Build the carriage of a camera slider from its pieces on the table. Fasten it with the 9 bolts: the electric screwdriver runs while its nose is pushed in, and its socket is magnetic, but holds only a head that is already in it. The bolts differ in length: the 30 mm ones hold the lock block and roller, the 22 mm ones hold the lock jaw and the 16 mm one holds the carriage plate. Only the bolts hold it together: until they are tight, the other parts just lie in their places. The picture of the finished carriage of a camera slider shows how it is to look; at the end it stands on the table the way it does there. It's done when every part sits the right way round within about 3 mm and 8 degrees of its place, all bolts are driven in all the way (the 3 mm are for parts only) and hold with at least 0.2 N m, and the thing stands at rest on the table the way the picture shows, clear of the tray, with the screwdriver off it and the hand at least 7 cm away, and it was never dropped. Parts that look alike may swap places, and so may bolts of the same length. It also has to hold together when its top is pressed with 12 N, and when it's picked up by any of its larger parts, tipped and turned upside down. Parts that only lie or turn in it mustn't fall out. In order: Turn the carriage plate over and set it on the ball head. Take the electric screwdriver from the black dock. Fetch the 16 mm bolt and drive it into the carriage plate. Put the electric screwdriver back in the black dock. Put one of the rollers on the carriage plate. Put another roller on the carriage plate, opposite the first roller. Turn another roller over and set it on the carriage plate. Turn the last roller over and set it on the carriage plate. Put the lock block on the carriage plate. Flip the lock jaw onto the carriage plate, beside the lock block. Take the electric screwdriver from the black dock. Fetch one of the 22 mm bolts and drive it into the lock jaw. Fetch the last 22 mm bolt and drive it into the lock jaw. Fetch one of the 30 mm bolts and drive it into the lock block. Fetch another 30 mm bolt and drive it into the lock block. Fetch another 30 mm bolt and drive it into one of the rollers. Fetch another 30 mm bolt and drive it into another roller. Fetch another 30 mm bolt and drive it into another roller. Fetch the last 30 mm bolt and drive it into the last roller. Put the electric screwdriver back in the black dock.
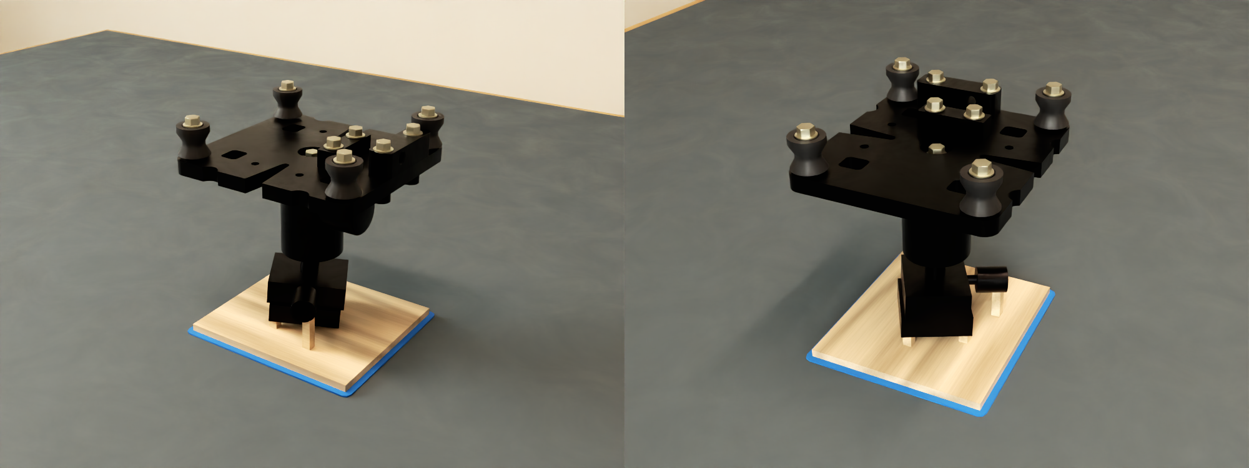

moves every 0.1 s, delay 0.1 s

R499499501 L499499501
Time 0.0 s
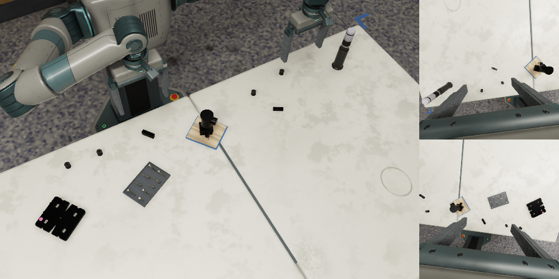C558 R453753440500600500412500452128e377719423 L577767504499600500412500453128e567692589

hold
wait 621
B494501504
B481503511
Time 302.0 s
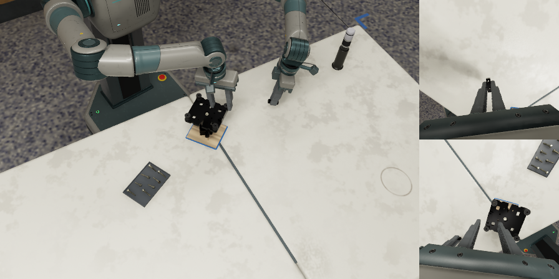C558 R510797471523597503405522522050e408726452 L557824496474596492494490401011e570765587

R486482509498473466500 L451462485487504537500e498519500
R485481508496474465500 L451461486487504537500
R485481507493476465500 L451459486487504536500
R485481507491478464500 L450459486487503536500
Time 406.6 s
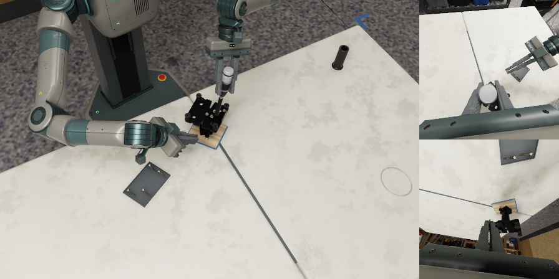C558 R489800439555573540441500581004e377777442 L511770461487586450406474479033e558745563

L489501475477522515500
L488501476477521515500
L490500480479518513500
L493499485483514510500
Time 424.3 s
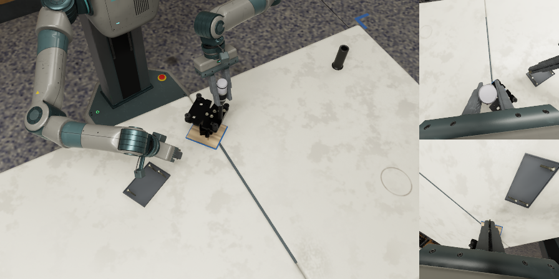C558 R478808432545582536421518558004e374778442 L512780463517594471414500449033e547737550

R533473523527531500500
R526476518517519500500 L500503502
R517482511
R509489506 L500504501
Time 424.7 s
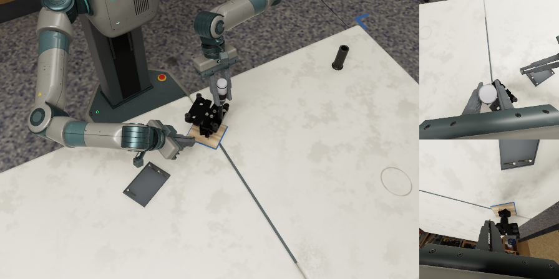C558 R488800439556572541441500580004e376779442 L512780463517594471414500449033e548737550

hold
hold
L500503501
hold
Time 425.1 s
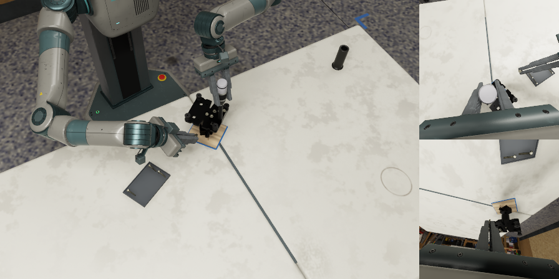C558 R489799439556572541441500580004e377779442 L512781463517594471414500449033e548737550

hold
hold
hold
L500504501
hold
L500503501
L500503501
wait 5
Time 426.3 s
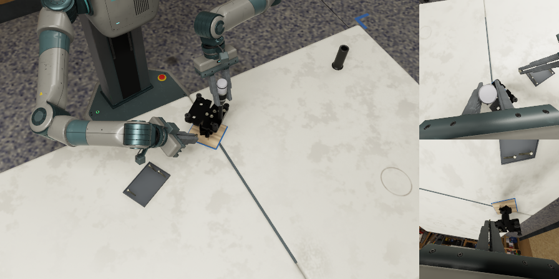C558 R489799439556572541441500580004e377779442 L512781463517594471414500449033e548738550

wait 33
L500502501
L500496501
L500488501
L500478501
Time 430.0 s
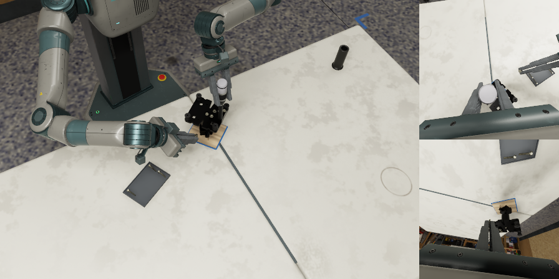C558 R489799439556572541441500580004e377779442 L512780462517594471414500449033e547737550

L500470501499501501500
L498467498495505503500
L496475494490511508500
L496486487485519513500
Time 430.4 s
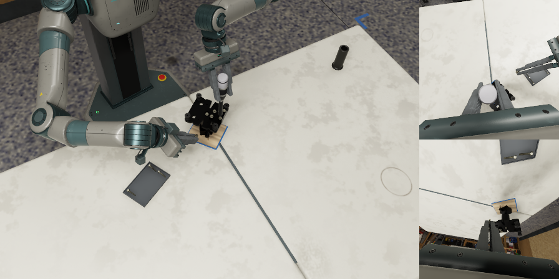C558 R489799439556572541441500580004e377779442 L511770461512593467412495454033e548734552

L496496484481524517500
L495501482478526518500
L493502481476527518500
L492501482474526517500
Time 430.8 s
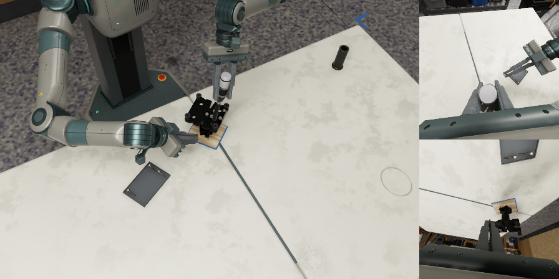C558 R489799439556572541441500580004e377779442 L509770455481582446406469485033e558748561

L492500484474524516500
L494499488478519513500
L496499492483514510500
hold
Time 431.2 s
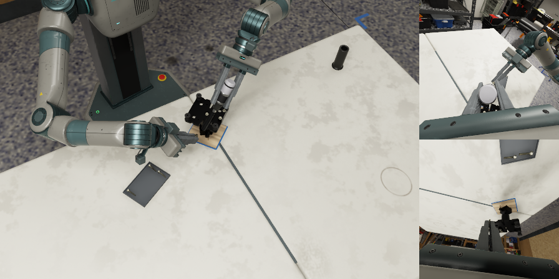C558 R489799439556572541441500580004e377779442 L507770450455561435413455518033e561766567

L498499498495503503500
hold
hold
hold
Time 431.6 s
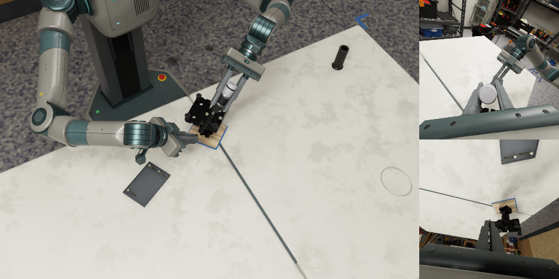C558 R489799439556572541441500580004e377779442 L507770449451557434414453523033e561769568

hold
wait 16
R501497502
R503494503
R504492504
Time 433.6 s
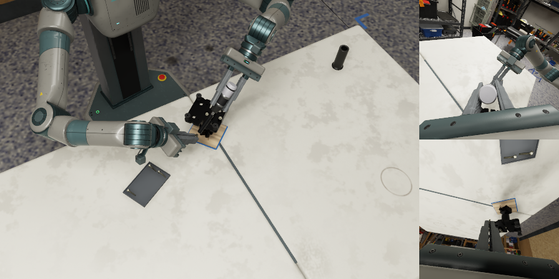C558 R490799440556572541441500580004e378779442 L507770449451557434414453522033e561769567

R504493503 L500498502
R503494503 L500498502503497502500
R503493503 L501499501507490505500
R503493504 L501499501511485508500
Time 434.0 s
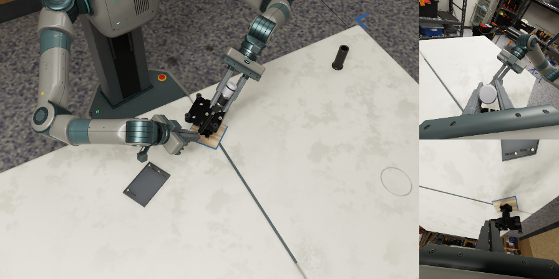C558 R491797440556572541441500580004e379777442 L507770449453558434415451518033e561768567

L501500501512482509500
L501501501513482509500
L501502501513481509500
L501502501513481509500
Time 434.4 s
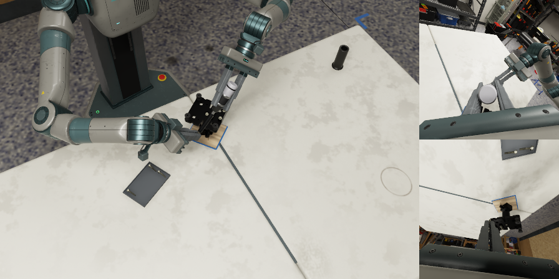C558 R491796440555573541441500581004e379777442 L508770449462564434421440488033e561764567

L500502501513481509500
L501502502513481509500
L500502502513481509500
L501502502513481509500
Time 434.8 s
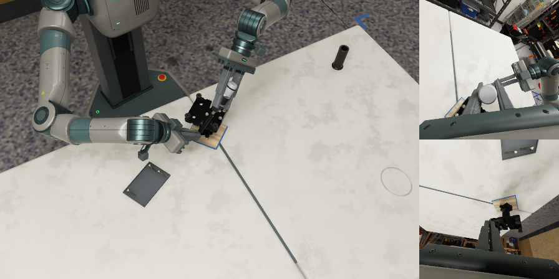C558 R491796440555573541441500580004e379777442 L509771449469570436433436462033e560759565

L501502502513482509500
L501503502513482509500
L500503502513481509500
L500502502513481509500
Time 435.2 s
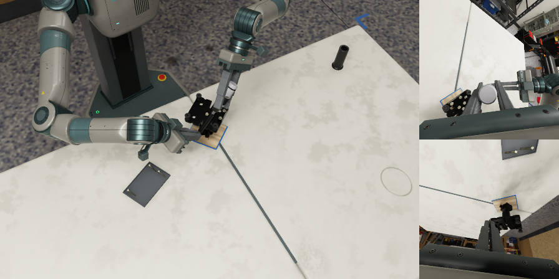C558 R491796441555573541441500580004e380777442 L509772450475577441451437439033e558755561

L500502503513481509500
L500502503513481509500
L500502503513481509500
L501501503510485507500
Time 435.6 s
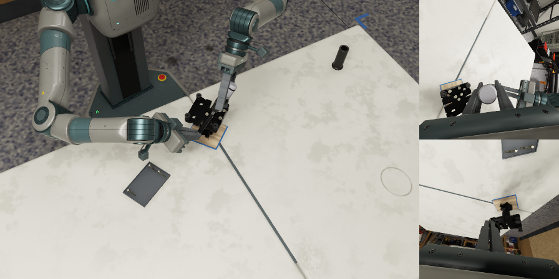C558 R491796441556572541441500580004e380777442 L510773450478582448474443422033e556751558

L500500503506491504500
hold
L500499502
hold
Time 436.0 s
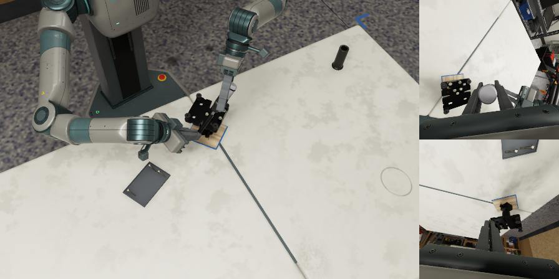C558 R491796441556572541441500580004e380777442 L510773450479583449480445419033e555750557

hold
Le497507495
hold
hold
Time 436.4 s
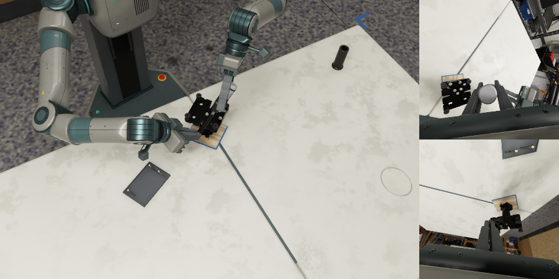C558 R491796441556573541441500580004e380777442 L510773450479583449480445419033e555752556

hold
hold
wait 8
R500499501500500500514
R500499501500500500508
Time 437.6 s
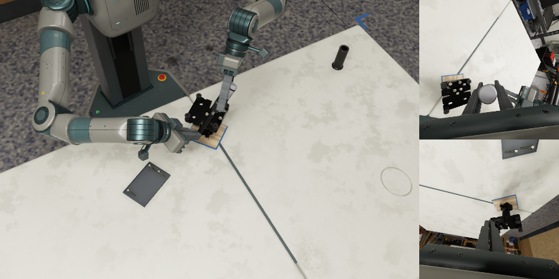C558 R491796441556572541441500580017e380777442 L510773450479584449479446419033e555752556

hold
hold
R498501501 L500496503
R495506499 L503492505500501499500
R488512495498498500500 L507488510501503496500
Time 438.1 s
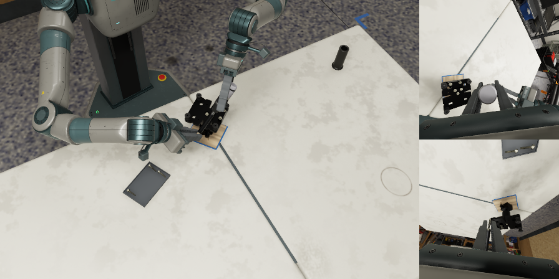C558 R491796440556572541441500580012e379777442 L510773451479584450479446419033e555752556

R479520489493492500500 L509486520502510487500
R469525484485484500500 L509486529504518478500
R462525481477475500500 L508487536506525471500
R458523480471468501500 L508487539508527468500
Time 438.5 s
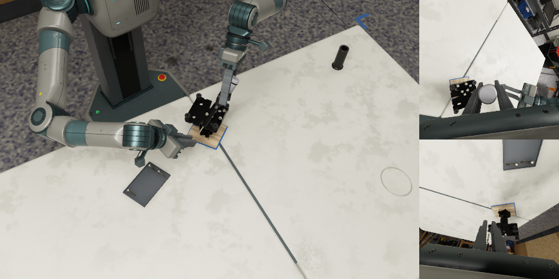C558 R484804436551576539432508573012e374778442 L513769457487588454460453421033e555744558

R456521479469463502500 L508487540510529468500
R455521479469461503503 L509488540512528470500
R455521479470460505500 L508494535512526474500e494471504
R454521478472459506500 L507502529510520479500e496474507
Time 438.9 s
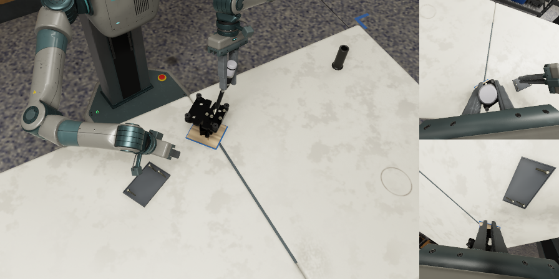C558 R469811428536589528409527531015e369776441 L516765470508594466424484437033e554733559

R455519477475457508495 L505509518506512487500
R455518477477456510500 L503511509
R456519478479456511500 L501509503501502499500
R456519478481455513500
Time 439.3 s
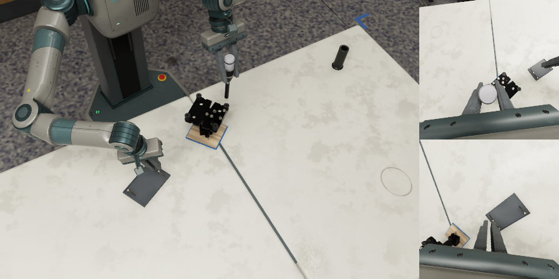C558 R454819420517598513405520475010e364773441 L517768476517594471414500448033e554730561

R456518478483455514500
R459519479485457515500
R465524482488465513500
R475527487492474510500
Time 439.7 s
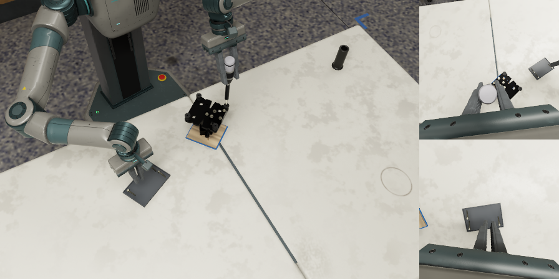C558 R438827411497600495434495425010e360772441 L517769476517594471414500449033e554730561

R486527493495486506500
R494521498
R499512501
R500504501
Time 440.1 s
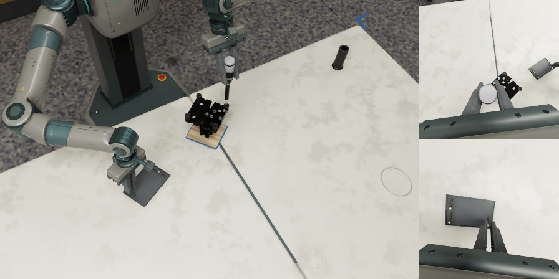C558 R434835409493599491444488418010e358775442 L517769476517594471414500449033e554730561

hold
hold
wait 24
L500500502
L500502501
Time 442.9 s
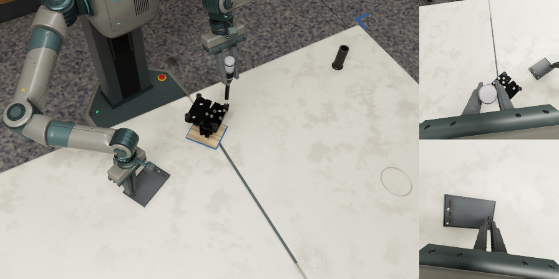C558 R434835409493599490444488418010e358775442 L517769476517594471414500449033e554730561

L501504501
L501505501
L500506502
L499506502
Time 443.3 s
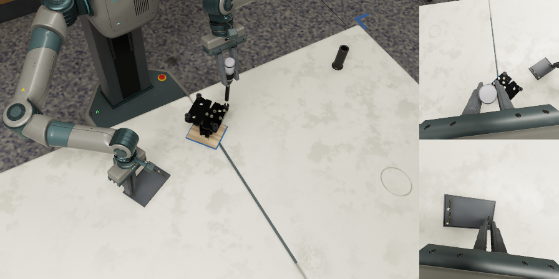C558 R434835409493599490444488418010e358775442 L517771475517594471414500449033e554732561

L499506502
L500505502
L500505502
L500506502
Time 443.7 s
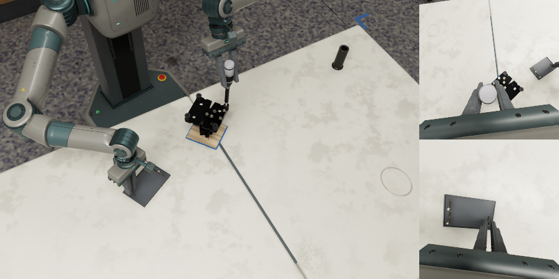C558 R434835409493599490444488418010e358775442 L517774476517594471414500449033e555733561

L500506502
L500506502
L500506501
L500506501
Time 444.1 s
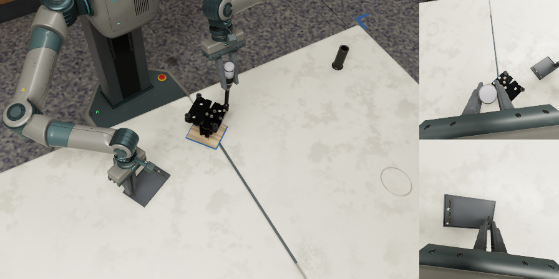C558 R434835409493599490444488418010e358775442 L517777476517594471414500449033e555735561

L500505501
hold
hold
L500503502
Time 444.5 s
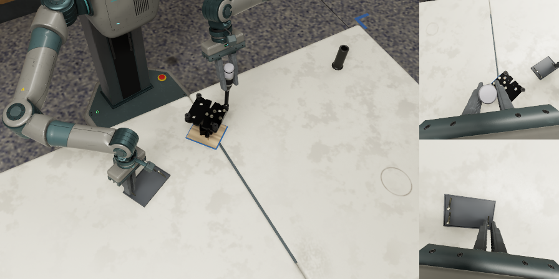C558 R434835409493599490444488418010e358775442 L517777476517594471414500449033e555735561

hold
hold
L500503502e500507497
R501502501 L500504501
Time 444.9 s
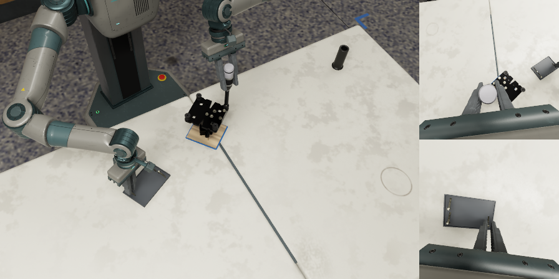C558 R434835409493599490444488418010e358775442 L517778476517594471414500449033e555735561

R502505501500499500500
R503508502 L500504501
R502509501 L500504502
R501509501 L500504502
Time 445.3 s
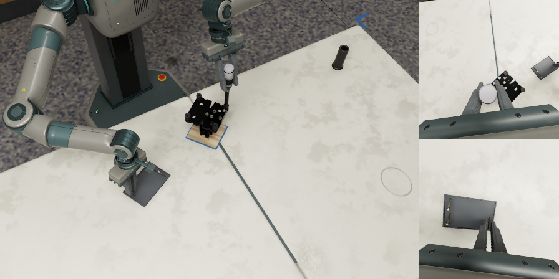C558 R435838409493599491444488418010e359776442 L517778476517594471414500449033e555736561

R500508500 L500505502
R500505501
hold
hold
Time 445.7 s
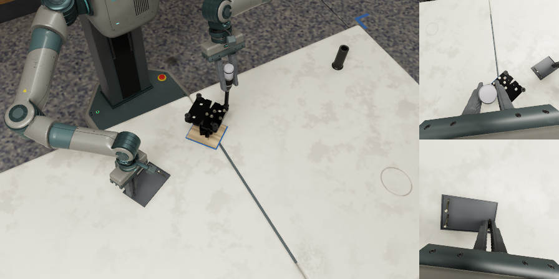C558 R435840409493599491444488418010e359777442 L517778476517594471414500449033e556736561

L500504501
R500498501499500500490 L500505501
hold
hold
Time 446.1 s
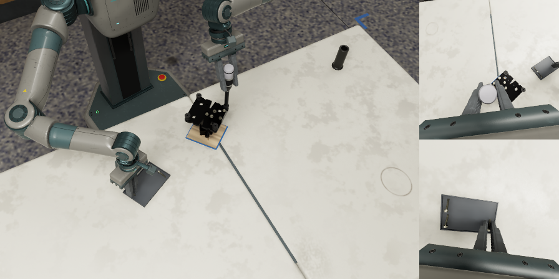C558 R435840409493599490444488418002e359777442 L517779476517594471414500449033e555737561

R500499501
hold
L500505502
hold
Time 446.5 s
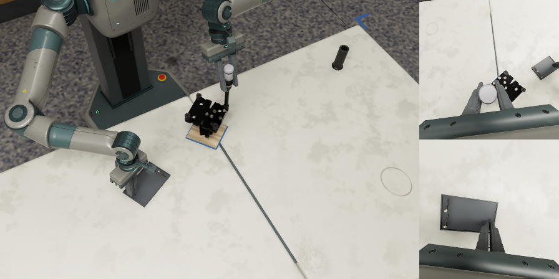C558 R435840409493599490444488418004e358777442 L517779476517594471414500449033e555737561

hold
hold
L500505501
hold
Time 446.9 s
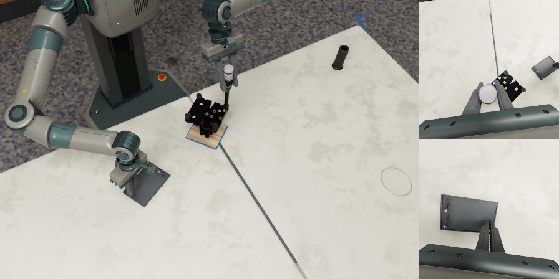C558 R435840409493599490444488418004e358777442 L517779476517594471414500449033e556737561

R500497501
R501490500
R502480501501501500500
R504468503502503499500 L500505502
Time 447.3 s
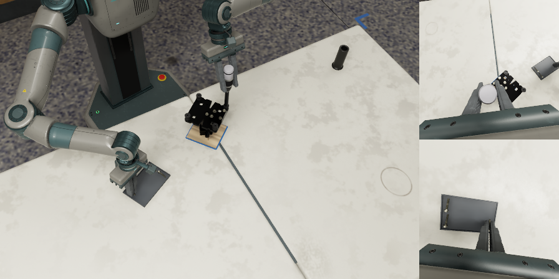C558 R435838409493599490444488418004e359776442 L517779476517594471414500449033e556737561

R509463507503510497500
R521466513507522492500
R533471519511534488500
R541477523515542486500
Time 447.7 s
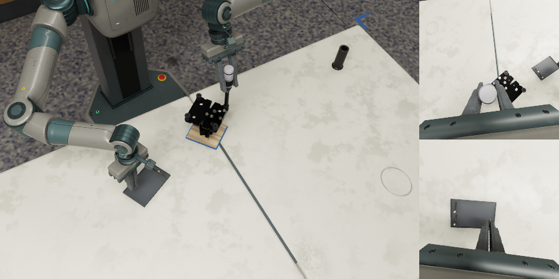C558 R439828411498600496432495427004e362773441 L517779476518594471414500449033e556737561

R544478525517545486500
R544478525518546487500
R544477525520545488500 L500505501
R543477524522544490500
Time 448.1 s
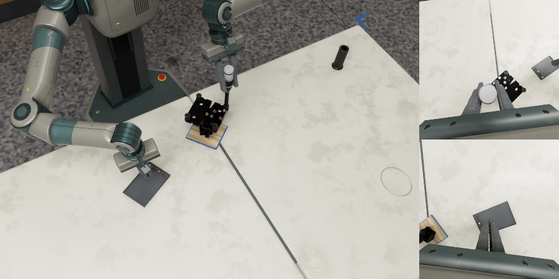C558 R456819421518597514404521480004e367774441 L517780476517594471414500449033e556737561

R543477523525543492500
R544477523527543494500
R544476523529542496500
R543476524531540497500
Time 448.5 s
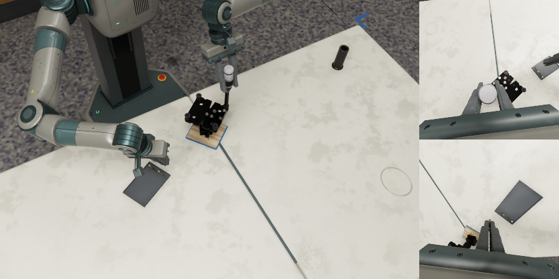C558 R468813428534590527408526530004e372777441 L517780476517594471414500449033e556737561

R541476523532538498500
R539476523531535498500
R535476521527529499500
R527477517517519499500
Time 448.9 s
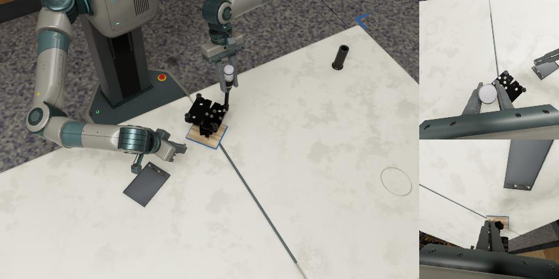C558 R483805436551577539432507573004e375780442 L517780476517594471414500449033e556737561

R517482512
R509488507
R503494503
hold
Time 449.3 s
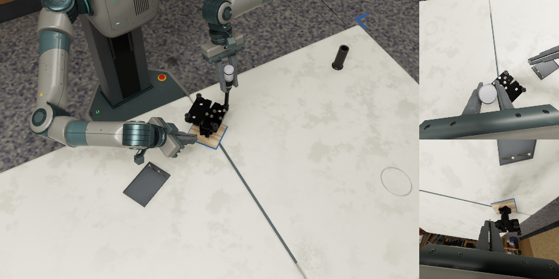C558 R489799440556572541441499581004e377780442 L517780476517594471414500449033e556737561

hold
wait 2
L500504502
L500499502
L500493502
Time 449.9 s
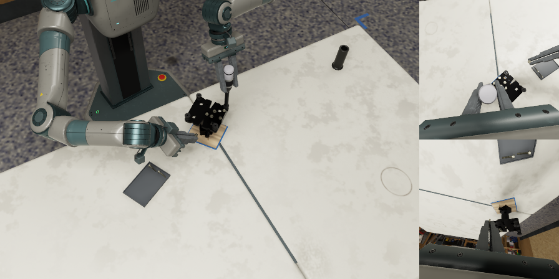C558 R488799439556572541441499581004e377780442 L517779476517594471414500449033e556737561

L500485502
L500479501
L499470498499502501500
L497469494496505503500
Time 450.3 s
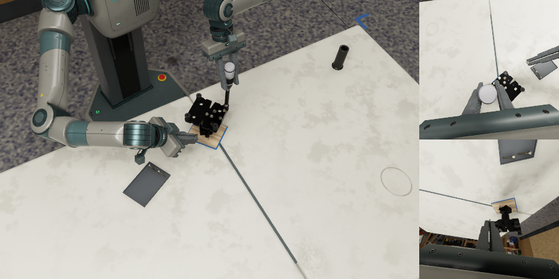C558 R488799439556572541441499581004e377780442 L517772475516594471413499450033e555734561

L493478485491511508500
L490489476486517512500
L487499470482522515500
L486501467480524516500
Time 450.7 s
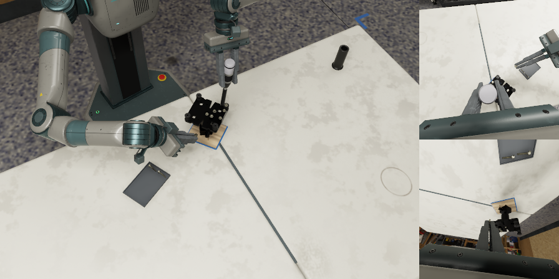C558 R489799439556572541441499581004e377780442 L514769467496589455407480470033e558738563

L485502467479524516500
L485502468477523516500
L486503469477521515500
L487502471477520514500
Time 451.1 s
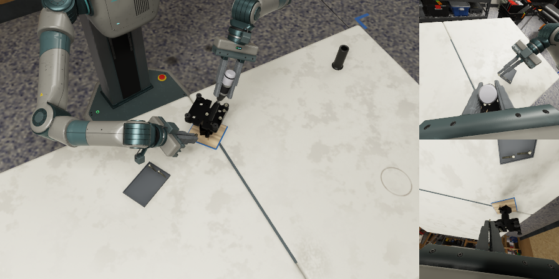C558 R489799439556572541441499581004e377780442 L509770455466572440409460503033e562755567

L490501477481516511500
L493500484485512508500
L496499491491506505500
L497499497
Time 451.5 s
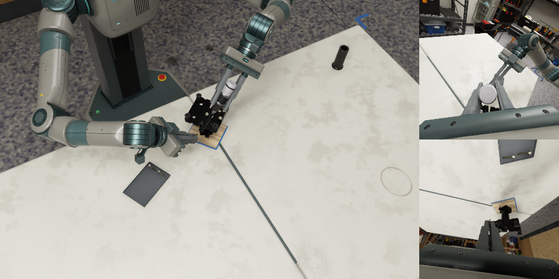C558 R489799439556572541441499581004e377780442 L507771450452559435414454522033e561768568

hold
hold
hold
hold
hold
